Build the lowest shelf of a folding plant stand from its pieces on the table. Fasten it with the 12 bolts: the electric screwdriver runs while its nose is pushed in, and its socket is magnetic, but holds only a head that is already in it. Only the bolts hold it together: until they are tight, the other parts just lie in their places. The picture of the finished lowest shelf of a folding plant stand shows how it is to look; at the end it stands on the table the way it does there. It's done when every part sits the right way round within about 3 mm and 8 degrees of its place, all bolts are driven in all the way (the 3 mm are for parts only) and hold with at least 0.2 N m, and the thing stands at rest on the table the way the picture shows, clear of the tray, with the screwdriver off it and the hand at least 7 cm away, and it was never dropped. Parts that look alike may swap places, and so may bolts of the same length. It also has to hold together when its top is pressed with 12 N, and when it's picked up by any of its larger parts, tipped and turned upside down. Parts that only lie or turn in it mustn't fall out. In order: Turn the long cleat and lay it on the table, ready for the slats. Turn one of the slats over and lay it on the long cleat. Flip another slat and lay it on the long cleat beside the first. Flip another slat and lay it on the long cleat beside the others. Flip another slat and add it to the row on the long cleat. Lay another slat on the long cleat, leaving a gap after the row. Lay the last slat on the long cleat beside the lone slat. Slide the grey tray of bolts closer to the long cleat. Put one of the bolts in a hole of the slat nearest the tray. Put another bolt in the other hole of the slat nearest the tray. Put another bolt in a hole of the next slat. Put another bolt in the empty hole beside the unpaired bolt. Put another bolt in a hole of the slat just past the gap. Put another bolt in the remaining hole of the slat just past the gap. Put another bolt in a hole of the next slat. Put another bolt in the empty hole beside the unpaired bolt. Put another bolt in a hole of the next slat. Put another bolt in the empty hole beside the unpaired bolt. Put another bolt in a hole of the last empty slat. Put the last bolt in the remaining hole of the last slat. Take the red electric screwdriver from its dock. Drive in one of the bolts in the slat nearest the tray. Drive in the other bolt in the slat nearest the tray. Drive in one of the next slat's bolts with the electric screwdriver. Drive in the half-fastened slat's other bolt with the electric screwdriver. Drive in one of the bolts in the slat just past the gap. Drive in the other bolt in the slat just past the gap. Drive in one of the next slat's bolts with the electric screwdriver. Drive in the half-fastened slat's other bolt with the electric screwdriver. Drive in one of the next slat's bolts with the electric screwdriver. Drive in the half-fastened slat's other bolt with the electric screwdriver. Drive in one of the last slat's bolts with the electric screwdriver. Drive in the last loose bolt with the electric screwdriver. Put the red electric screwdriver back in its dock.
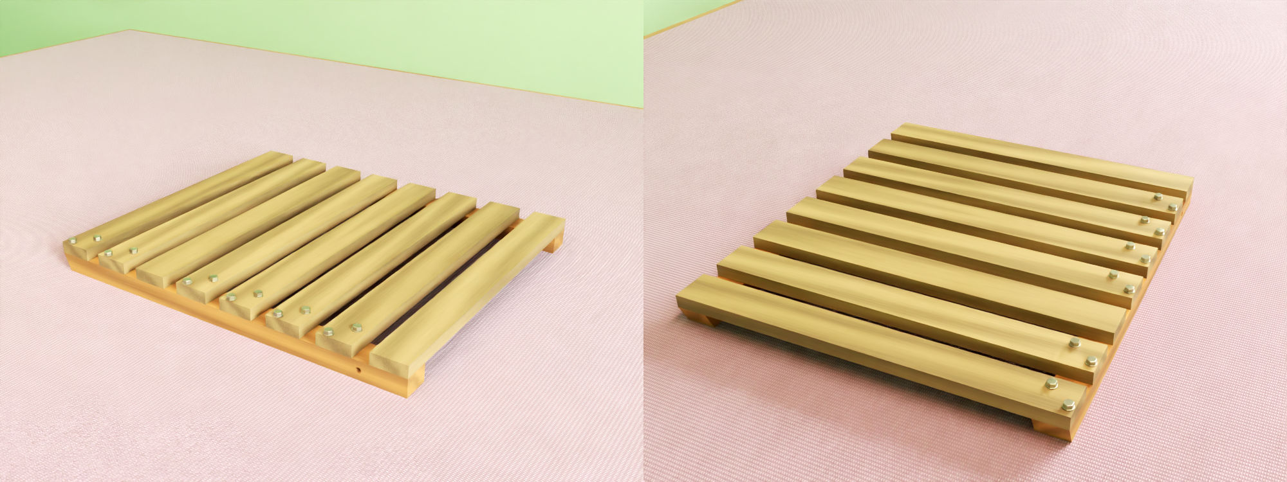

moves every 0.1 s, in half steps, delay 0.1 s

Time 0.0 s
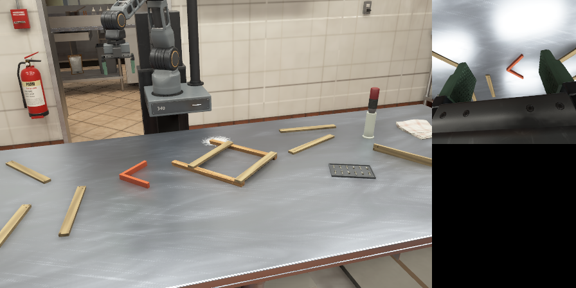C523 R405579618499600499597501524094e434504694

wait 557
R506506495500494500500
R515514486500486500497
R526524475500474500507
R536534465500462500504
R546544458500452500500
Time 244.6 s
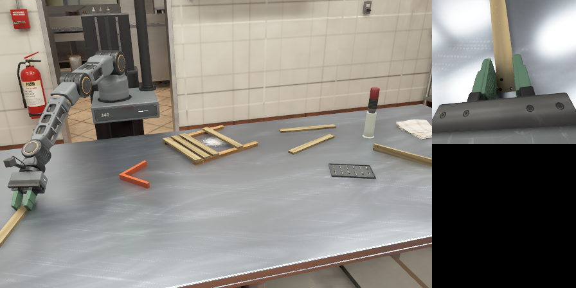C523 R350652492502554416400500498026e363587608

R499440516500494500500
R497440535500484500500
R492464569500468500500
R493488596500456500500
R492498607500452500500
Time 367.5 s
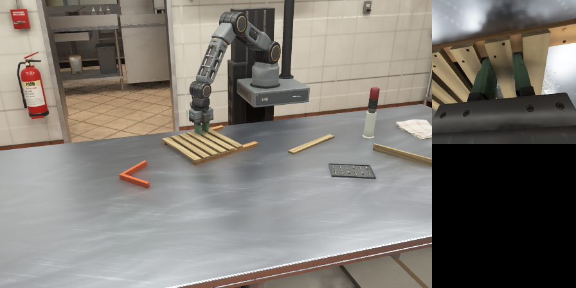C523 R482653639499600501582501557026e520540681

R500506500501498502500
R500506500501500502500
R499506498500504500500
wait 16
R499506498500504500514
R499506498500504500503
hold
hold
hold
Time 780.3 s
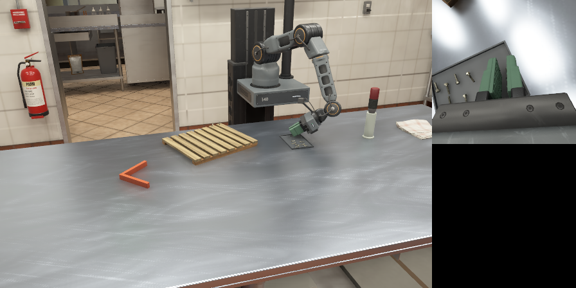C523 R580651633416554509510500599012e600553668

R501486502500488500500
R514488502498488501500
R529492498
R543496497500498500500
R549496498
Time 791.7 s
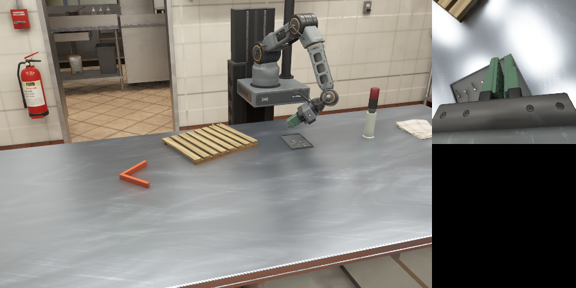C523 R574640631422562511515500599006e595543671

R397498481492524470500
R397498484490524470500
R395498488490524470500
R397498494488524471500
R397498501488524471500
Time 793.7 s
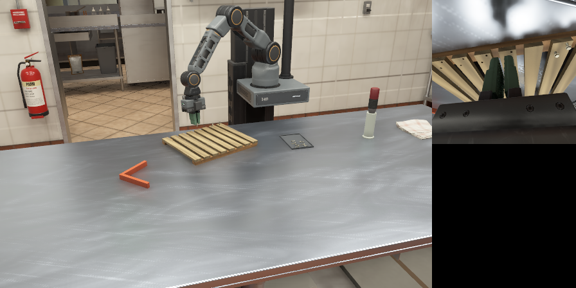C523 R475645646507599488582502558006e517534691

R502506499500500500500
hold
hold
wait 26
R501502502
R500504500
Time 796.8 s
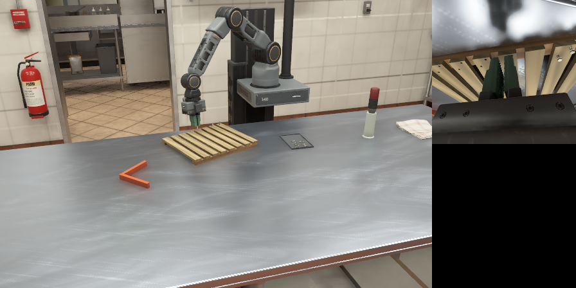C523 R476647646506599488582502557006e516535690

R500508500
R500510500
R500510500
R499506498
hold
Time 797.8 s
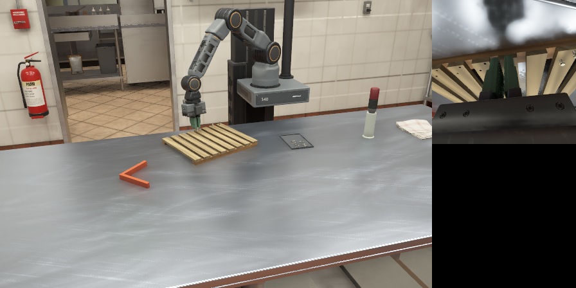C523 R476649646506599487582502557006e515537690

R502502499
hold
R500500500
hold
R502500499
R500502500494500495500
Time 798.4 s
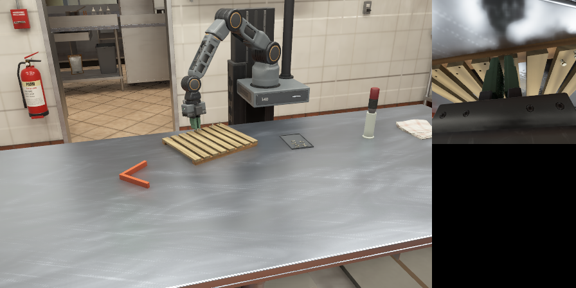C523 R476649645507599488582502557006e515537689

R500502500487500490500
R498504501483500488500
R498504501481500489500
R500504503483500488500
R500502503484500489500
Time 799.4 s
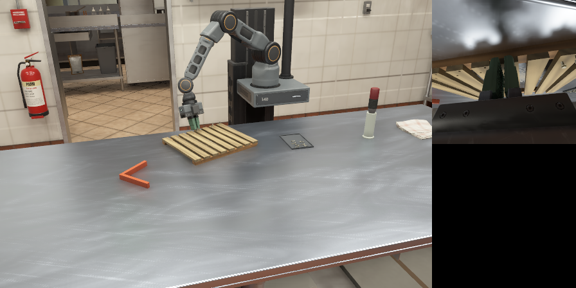C523 R475651646519593470582501557006e510539693

hold
R498500501500500500514
R498500501500500500507
hold
hold
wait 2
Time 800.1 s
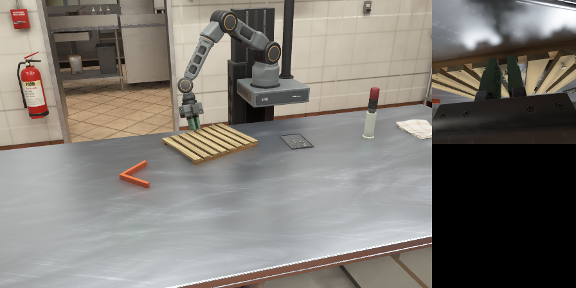C523 R475651646519593470582501557013e510539693

hold
hold
hold
hold
hold
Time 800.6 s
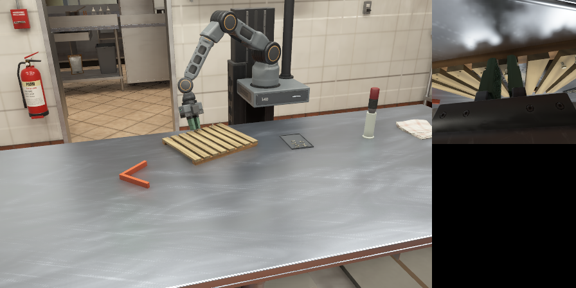C523 R475651646519593470582501557013e510539693

hold
hold
hold
hold
hold
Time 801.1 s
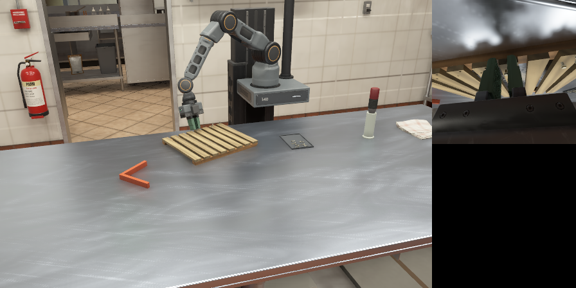C523 R475651646519593470582501557013e510539693

hold
hold
hold
hold
hold
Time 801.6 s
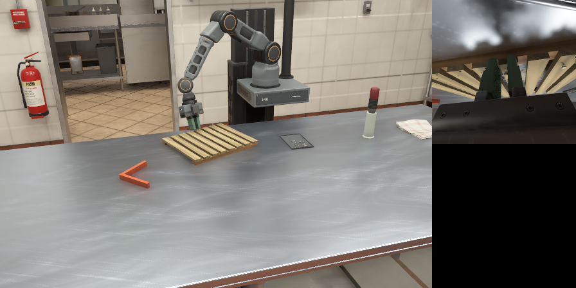C523 R475651646519593470582501557013e510539693

hold
hold
hold
hold
hold
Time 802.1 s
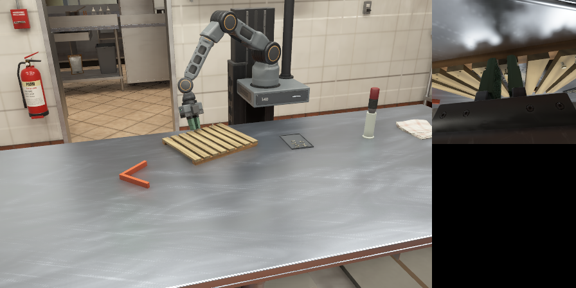C523 R475651646519593470582501557013e510539693

hold
hold
hold
hold
hold
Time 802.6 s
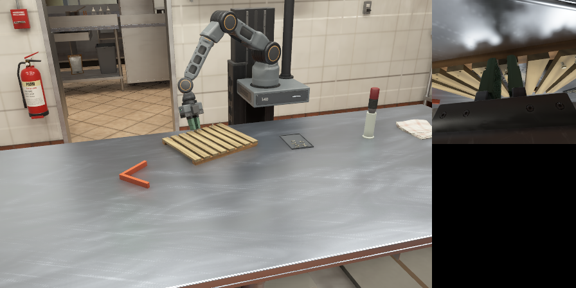C523 R475651646519593470582501557013e510539693

hold
hold
hold
hold
hold
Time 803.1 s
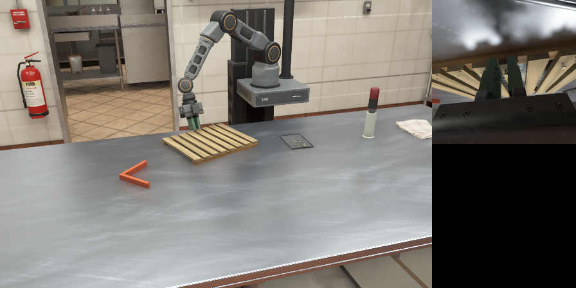C523 R475651646519593470582501557013e510539693

hold
hold
hold
hold
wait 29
R501492502
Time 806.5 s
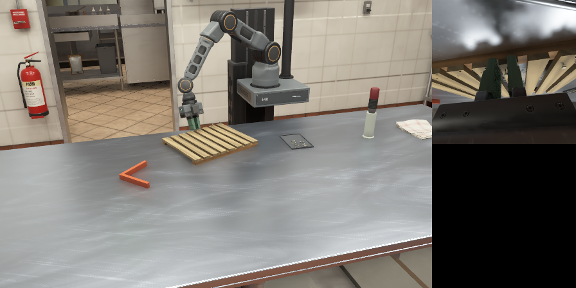C523 R475651646519593470582501557013e510539693

R498478504
R500464503504504502500
R508456497506514505500
R527464482514524509500
R547480466523536510500
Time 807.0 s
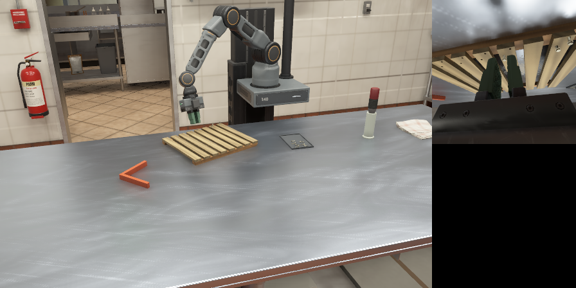C523 R476643646515595472586502551013e514534695

R559492455527542509500
R562498455527546509500
R562498455529546508500
R566498457529546505500
R567498459530546502500
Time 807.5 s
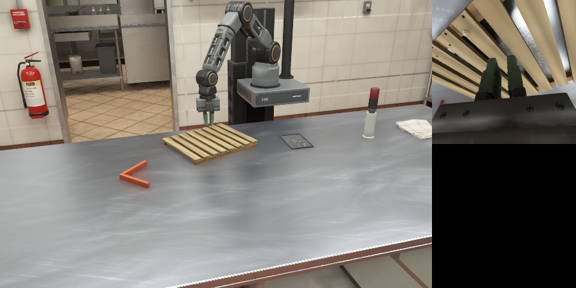C523 R492641634500600493599501515013e527530686

R568498463530546500500
R571498468530546497500
R575496470529546495500
R578496473530546492500
R578500473527546489500
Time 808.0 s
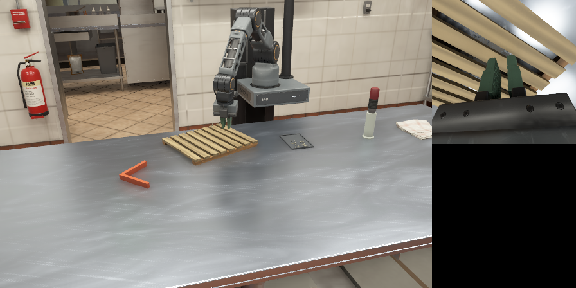C523 R512640625505598520596501472013e536536675

R579502475527546487500
R580502476526546485500
R584502478524546482500
R587500481523546480500
R586500484520546477500
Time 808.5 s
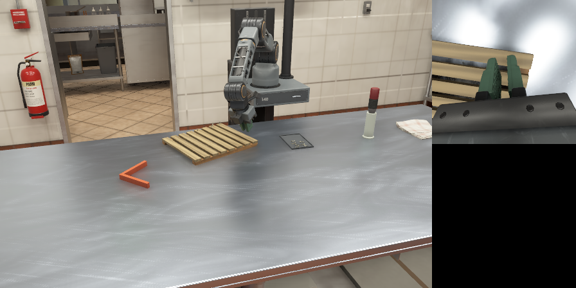C523 R534640619530588536576500435013e541545666

R587500486519544475500
R587502486518546474500
R589504487515546473500
R588508490511546471500
R586510494510546470500
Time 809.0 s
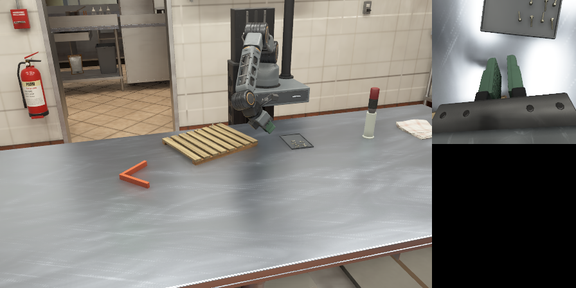C523 R558641616563572530543500410013e544550663

R581514494508546471500
R578518493505544474500
R558524493503532480500
R528528497500516490500
R506524501
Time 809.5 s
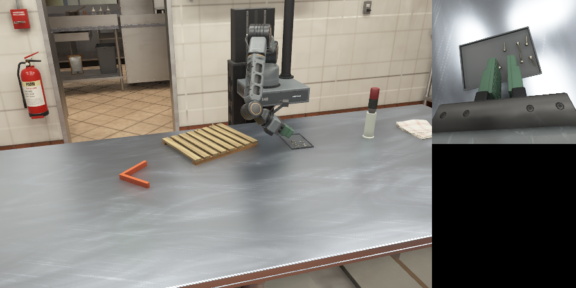C523 R578646614584554509510501400013e547552661

R498512501499502498500
hold
hold
R500500500
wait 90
R506500501
R517502502
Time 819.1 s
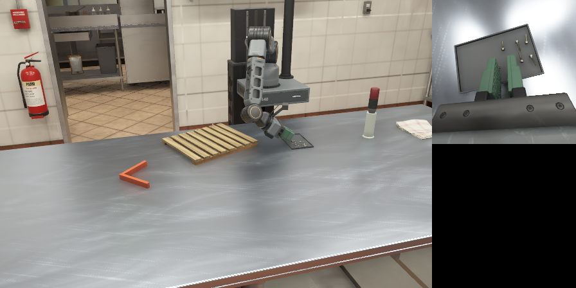C523 R578648614584553507508500400013e547554661

R530504502
R540504502
R544504504
R542504506
R534506504
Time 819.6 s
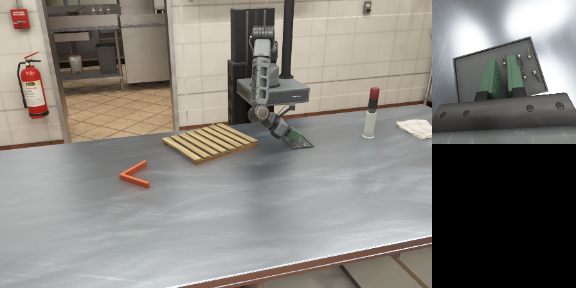C523 R586649615584554507508500400013e552553660

R522510503
R511514501
R503516500
R498512501
R498506501
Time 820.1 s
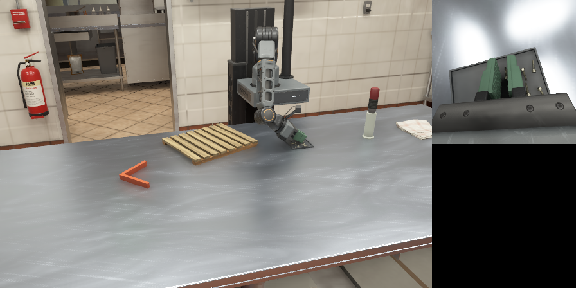C523 R591652616584554507508500400013e555555659

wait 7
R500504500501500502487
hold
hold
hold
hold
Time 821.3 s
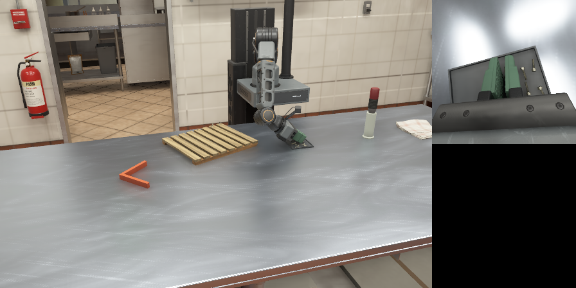C523 R591652616584554507508500400007e555555659

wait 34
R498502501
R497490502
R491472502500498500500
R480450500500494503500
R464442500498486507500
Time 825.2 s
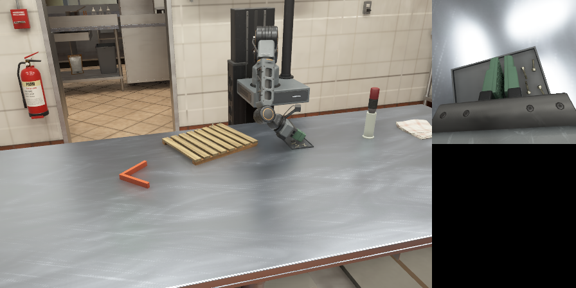C523 R590649616584554508509500400006e554553660

R436456501497470515500
R410476501495456524500
R397492501492452526500
R394500503489450526500
R393500509487448525500
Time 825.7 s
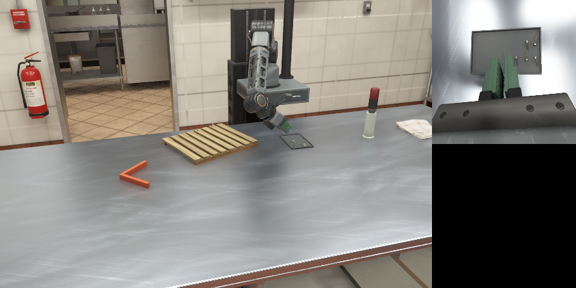C523 R572640616570566527537499407006e549549663

R392498510484448525500
R393498514483448523500
R392500517481448522500
R395502520479450519500
R395504525478450517500
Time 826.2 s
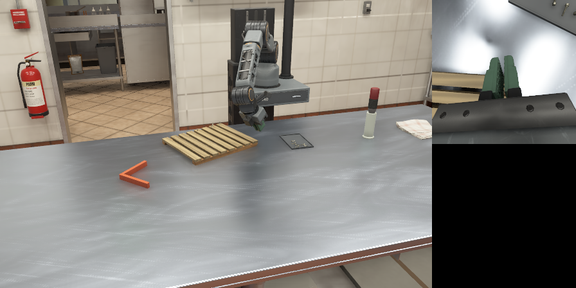C523 R543639619537583541575499434006e544548664

R398504531477448515500
R402504533474448512500
R406502535473448511500
R408502535472448509500
R412502540471448505500
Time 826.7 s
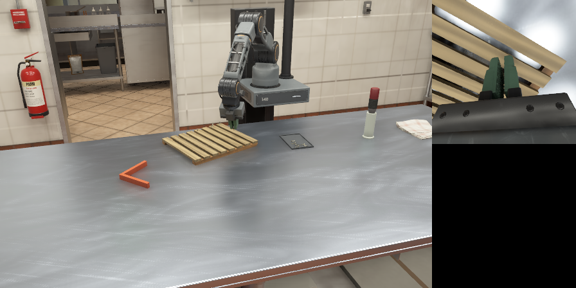C523 R516640627508595531597500476006e538539671

R416502545473450501500
R417502549472450499500
R418504550473450498500
R420504556474450495500
R425504557474450492500
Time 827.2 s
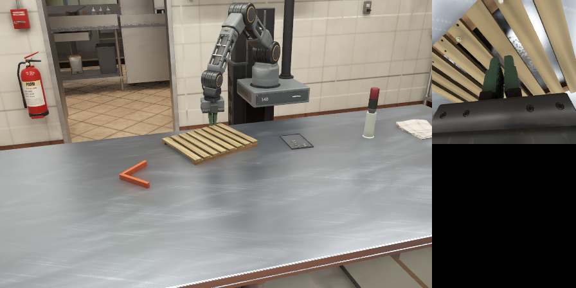C523 R492641638498600506597501523006e529531684

R433508554476454491500
R442514547480458490500
R465522527490474493500
R489526506496490498500
R500518497
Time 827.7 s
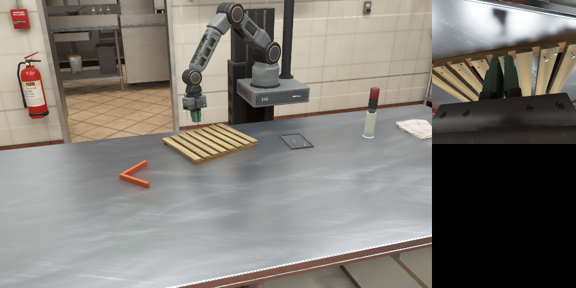C523 R476644651507599488583501556006e517532693

R500506497
hold
hold
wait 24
R501506502
R501512502
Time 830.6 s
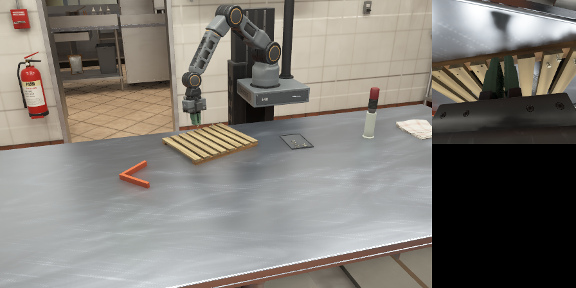C523 R476646651506599488582502557006e516533693

R503512500
R502510499
hold
R499504498
hold
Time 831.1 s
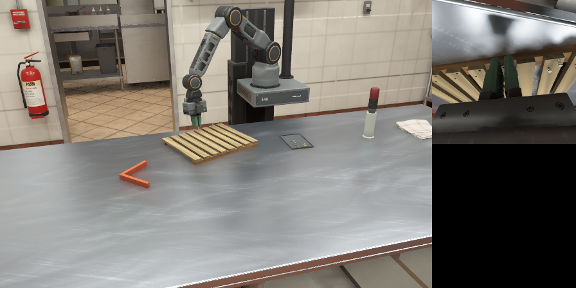C523 R476649651506599488582502557006e516535692

R502504499
hold
R499504498
R502504499
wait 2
R500504497
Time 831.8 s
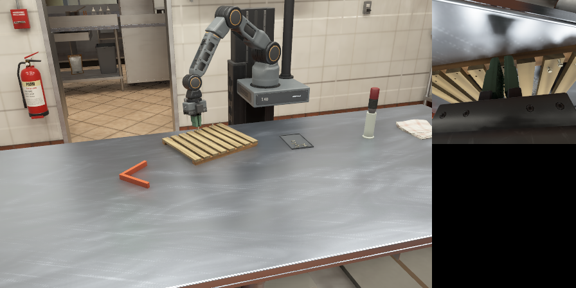C523 R476649651506599487582502557006e516535692

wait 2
R500506497494500495500
R499508498486500491500
R498508501483500488500
R500508503484500489500
R500510503484500489500
